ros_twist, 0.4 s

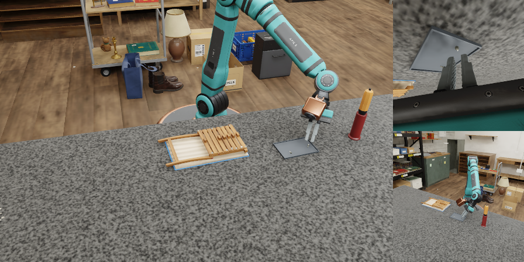R 693 20 38, 31 -50 -81, 85 52 0, 11. Base. Camera 1378 -928 855, -69 43 -58, 53 85 0

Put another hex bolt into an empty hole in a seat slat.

twist: {linear: {x: -0.002, y: 0.004, z: -0.032}, angular: {x: -0.49, y: -0.30, z: -0.01}}
gripper: {position: 0.011}
cmd_vel: {linear: {x: 0.000, y: 0.000}, angular: {z: 0.000}}
